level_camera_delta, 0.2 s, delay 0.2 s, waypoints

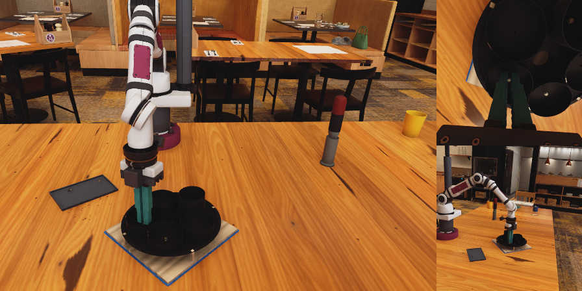R -143 473 593, 0 100 -5, 93 -2 -37, 5. Camera 519, 2 44 90, 100 -4 0

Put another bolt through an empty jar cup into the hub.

R503501497500588499495
